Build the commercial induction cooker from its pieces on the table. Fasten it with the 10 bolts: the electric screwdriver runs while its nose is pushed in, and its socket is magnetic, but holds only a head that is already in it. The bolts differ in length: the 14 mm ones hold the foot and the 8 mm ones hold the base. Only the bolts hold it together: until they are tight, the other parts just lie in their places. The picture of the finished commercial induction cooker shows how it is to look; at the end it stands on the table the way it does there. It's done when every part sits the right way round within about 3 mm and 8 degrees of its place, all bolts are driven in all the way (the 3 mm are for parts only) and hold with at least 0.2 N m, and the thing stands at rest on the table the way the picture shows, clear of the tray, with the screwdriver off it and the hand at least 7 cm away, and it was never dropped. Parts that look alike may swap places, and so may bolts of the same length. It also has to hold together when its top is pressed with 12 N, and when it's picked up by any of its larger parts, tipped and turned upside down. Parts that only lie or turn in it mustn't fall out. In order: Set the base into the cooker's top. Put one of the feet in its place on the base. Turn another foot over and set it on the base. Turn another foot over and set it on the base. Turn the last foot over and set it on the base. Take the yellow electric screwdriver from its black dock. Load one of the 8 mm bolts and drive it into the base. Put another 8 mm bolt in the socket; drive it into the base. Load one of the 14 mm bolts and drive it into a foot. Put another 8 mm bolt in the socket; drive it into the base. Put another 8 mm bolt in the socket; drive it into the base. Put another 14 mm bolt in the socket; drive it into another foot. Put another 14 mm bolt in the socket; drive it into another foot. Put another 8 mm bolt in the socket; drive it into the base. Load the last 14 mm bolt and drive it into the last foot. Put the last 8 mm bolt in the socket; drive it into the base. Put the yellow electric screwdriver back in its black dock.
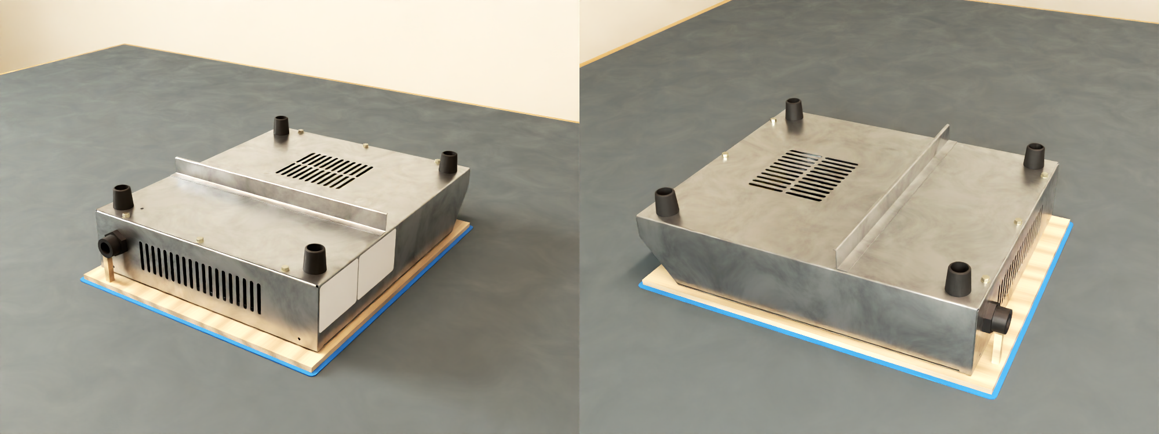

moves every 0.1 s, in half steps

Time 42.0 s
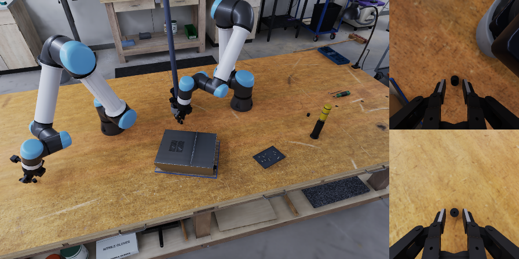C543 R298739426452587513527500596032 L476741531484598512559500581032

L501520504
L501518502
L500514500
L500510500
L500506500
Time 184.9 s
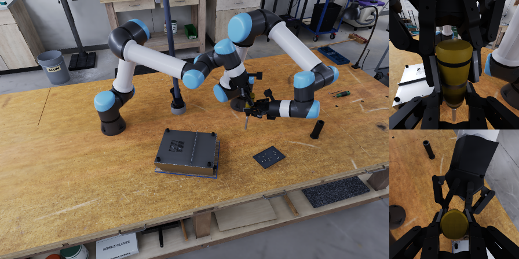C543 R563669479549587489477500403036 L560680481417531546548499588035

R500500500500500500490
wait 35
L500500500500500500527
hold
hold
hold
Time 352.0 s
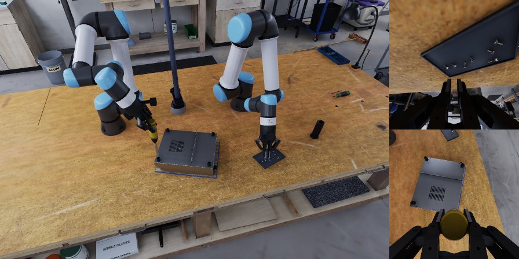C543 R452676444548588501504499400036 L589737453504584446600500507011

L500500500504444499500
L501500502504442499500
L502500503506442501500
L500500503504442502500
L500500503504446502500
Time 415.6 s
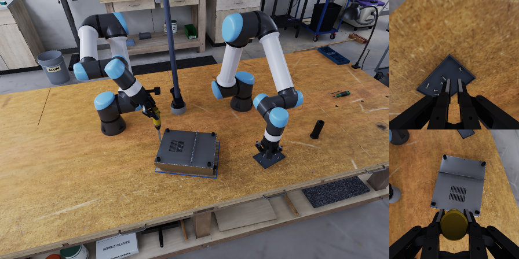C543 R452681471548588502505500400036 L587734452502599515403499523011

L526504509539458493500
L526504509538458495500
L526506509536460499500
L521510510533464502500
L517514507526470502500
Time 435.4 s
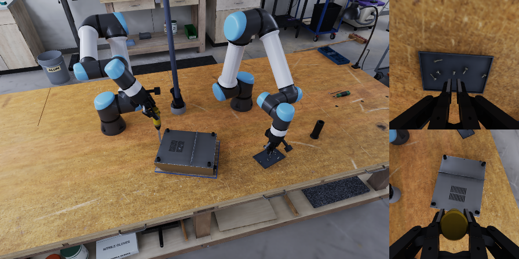C543 R452681471548588503505500400036 L595739461497600505418501443009

hold
hold
hold
hold
hold
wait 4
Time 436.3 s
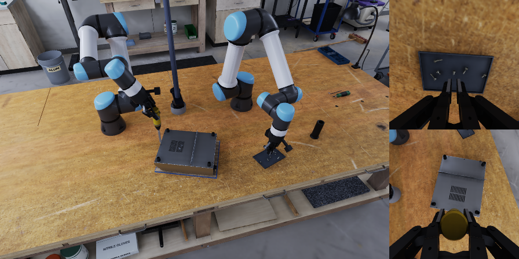C543 R452681471548588503505500400036 L595739461497600505418501443009

hold
hold
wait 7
R500500500 L500502500
R500504500
R499508498 L500506500
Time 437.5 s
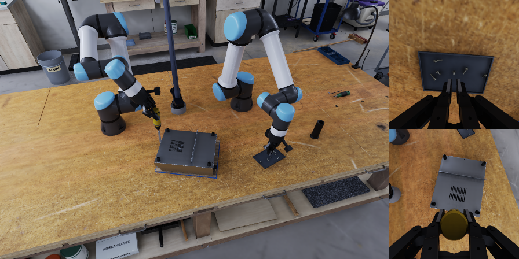C543 R453682471548588503505500400036 L595740461497600505418501443009

R499510498 L500510500
R500510500 L498514501
R500508500 L498516501
R500506500 L500514500
R500504500 L502510499
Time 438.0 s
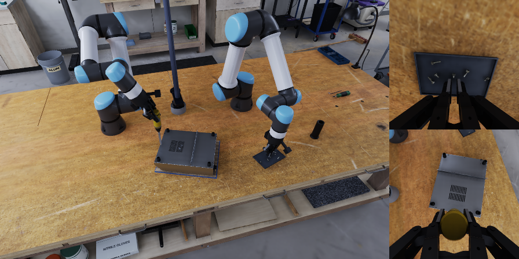C543 R453684471548588503505500400036 L595743461497600505418501443009

R500504500 L500508500
R500502500 L500508500
L500506500
L500504500
L500504500
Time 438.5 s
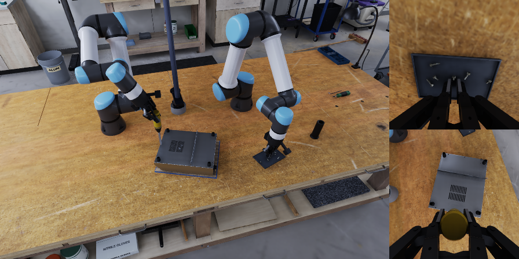C543 R453685471548588502505500400036 L595745461497600505418501443009

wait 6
R500500500
R500502500
R498504501
R498506501
hold
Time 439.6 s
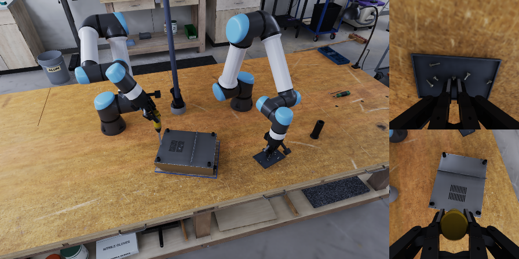C543 R452685471548588502505500400036 L595745461497600505418501443009

hold
R501504502
R501506502
hold
hold
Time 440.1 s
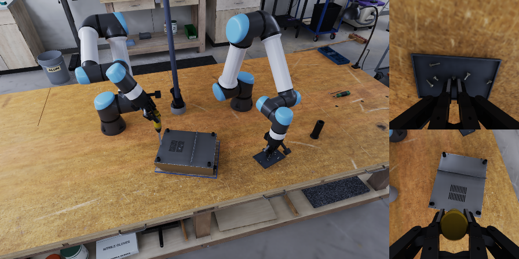C543 R453686471548588502505500400036 L595745461497600505418501443009

hold
R498506501
hold
hold
hold
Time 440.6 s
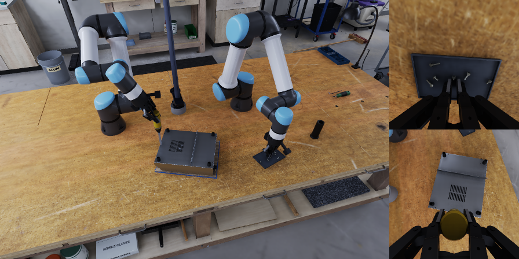C543 R452686471548588502505500400036 L595745461497600505418501443009

hold
hold
R501506502
hold
hold
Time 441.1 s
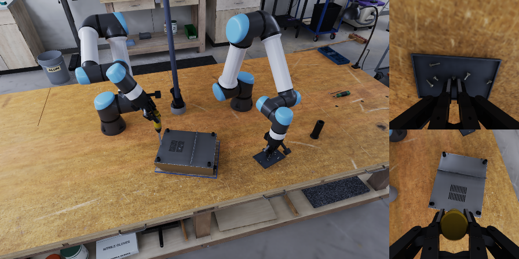C543 R453686471548588502505500400036 L595745461497600505418501443009

hold
hold
hold
hold
R500506500
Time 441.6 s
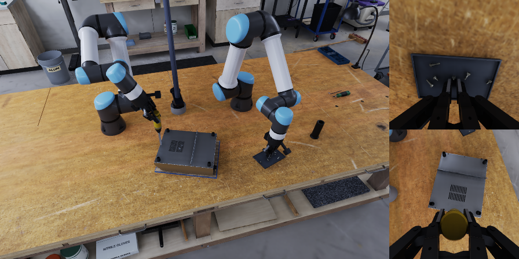C543 R453686471548588502505500400036 L595745461497600505418501443009

hold
hold
hold
hold
hold
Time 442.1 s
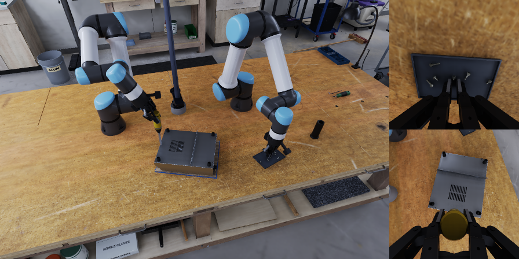C543 R453686471548588502505500400036 L595745461497600505418501443009

R498506501
hold
hold
hold
R501506502
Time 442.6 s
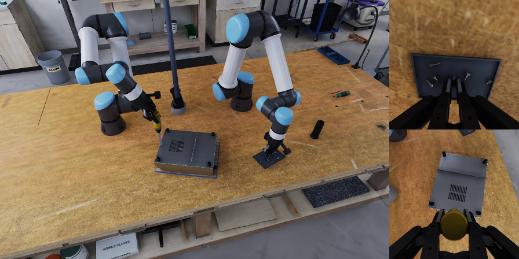C543 R452686471548588502505500400036 L595745461497600505418501443009

hold
hold
hold
hold
hold
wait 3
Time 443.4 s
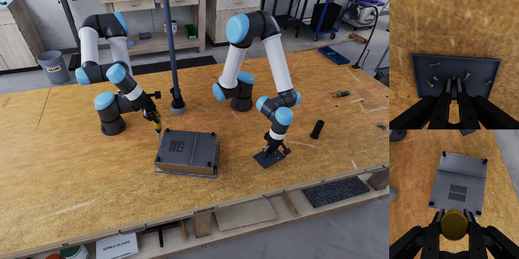C543 R452687471548588502505500400036 L595745461497600505418501443009

L500502500500500500491
R500504500
R500500500
R500492500
R500484500
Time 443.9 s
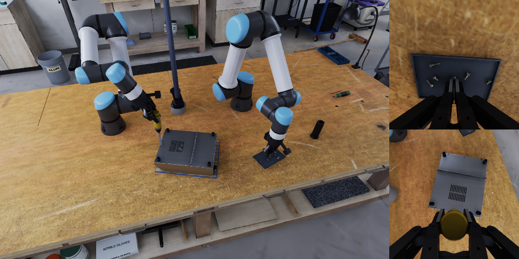C543 R452686471548588502505500400036 L595745461497600505418501443002

R500476500
R500472500 L500502500500500500508
R500478500 L500500500
R500486500 L500498500
R500494500
